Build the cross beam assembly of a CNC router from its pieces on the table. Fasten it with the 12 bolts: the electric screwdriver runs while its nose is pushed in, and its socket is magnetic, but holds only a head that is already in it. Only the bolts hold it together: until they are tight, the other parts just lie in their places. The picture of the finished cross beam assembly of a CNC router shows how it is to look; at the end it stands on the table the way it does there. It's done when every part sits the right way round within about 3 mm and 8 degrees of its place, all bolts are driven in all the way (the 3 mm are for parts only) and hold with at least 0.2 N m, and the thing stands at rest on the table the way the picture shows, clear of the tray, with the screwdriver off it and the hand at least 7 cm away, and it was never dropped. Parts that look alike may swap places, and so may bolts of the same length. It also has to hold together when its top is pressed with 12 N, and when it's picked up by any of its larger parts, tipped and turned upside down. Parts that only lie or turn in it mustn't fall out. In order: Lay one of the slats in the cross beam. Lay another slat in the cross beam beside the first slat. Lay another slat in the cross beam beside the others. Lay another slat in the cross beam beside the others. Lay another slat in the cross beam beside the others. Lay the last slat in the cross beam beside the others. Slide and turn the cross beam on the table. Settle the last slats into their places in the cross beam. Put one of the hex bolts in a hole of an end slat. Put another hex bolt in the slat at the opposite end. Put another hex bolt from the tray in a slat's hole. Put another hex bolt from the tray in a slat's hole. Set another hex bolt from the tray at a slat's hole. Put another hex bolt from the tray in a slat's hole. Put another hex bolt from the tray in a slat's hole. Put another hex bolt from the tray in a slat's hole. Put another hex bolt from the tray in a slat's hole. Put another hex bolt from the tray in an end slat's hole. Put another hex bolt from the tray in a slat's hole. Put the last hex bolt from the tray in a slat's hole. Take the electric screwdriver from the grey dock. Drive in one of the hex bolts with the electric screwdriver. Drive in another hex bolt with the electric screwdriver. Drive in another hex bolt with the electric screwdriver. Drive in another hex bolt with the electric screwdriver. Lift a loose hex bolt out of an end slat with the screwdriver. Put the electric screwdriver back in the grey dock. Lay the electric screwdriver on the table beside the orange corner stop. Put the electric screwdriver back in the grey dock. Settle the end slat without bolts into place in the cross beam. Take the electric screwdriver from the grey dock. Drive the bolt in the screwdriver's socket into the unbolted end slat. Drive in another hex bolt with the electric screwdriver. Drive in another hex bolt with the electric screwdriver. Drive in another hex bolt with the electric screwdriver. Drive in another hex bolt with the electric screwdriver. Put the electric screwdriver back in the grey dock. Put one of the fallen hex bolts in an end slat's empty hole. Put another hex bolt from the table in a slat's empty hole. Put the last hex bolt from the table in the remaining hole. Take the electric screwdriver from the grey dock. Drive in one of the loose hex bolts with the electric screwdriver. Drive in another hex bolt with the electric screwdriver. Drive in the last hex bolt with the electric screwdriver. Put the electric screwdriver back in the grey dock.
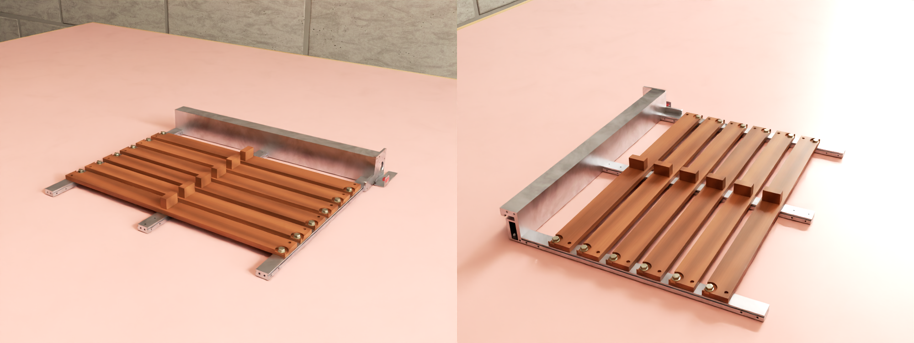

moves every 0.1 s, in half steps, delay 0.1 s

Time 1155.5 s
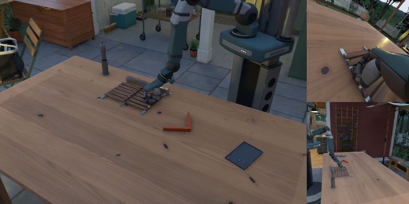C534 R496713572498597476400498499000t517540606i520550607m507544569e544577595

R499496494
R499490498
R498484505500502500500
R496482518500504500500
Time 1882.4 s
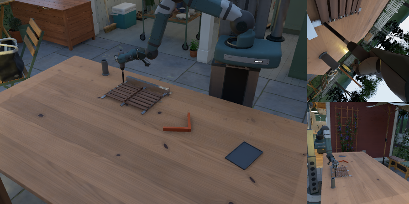C534 R445674642442516580421513440000t535562604i520536569m506535571e529576608

R499496503
R497496504
hold
R499498503
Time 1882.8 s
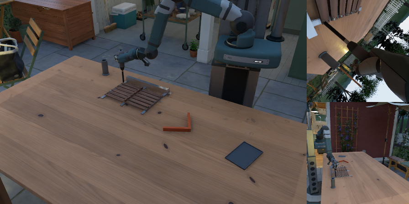C534 R445674642442516580421513440000t535562604i520536569m506535571e529576608

R501500502
Rm500507483
R500502500
hold
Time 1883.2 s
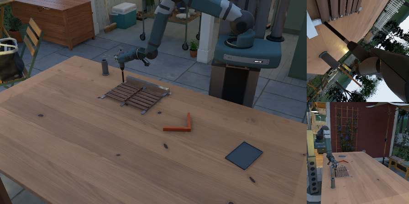C534 R445674642442516580421513440000t535562604i520536569m506535571e529576608

hold
hold
R500502500
hold
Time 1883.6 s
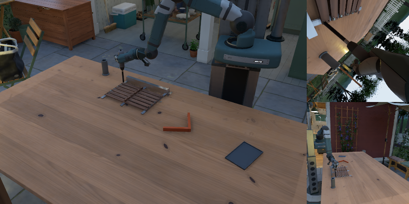C534 R445674642442516580421512440000t535562604i520536569m505535571e529577608

hold
hold
hold
hold
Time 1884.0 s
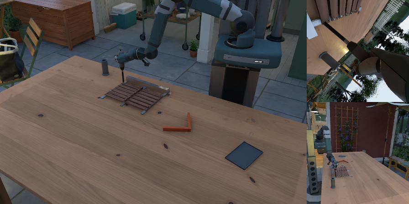C534 R445674642442516580421512440000t535562604i520536569m505535571e529577608

hold
hold
hold
hold
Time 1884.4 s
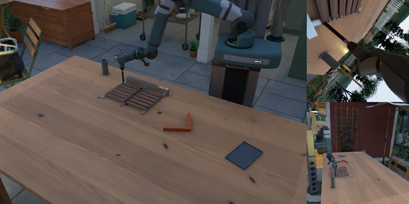C534 R445674642442516580421513440000t535562604i520536569m505535571e529577608

hold
hold
hold
hold
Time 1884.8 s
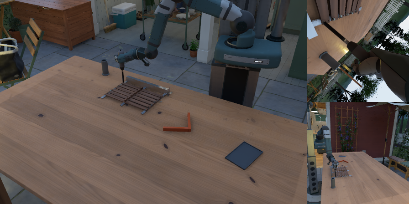C534 R445674642442516580421513440000t535562604i520536569m505535571e529577608

hold
hold
hold
hold
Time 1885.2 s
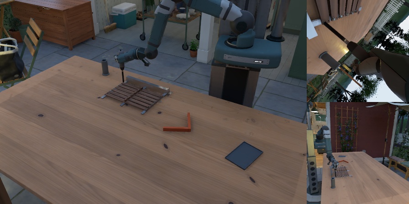C534 R445674642442516580421513440000t535562604i520536569m505535571e529577608

hold
hold
hold
hold
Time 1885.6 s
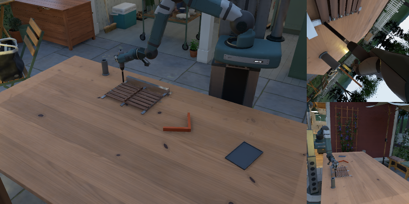C534 R445674642442516580421513440000t535562604i520536569m505535571e529577608

Rm501508483
hold
hold
hold
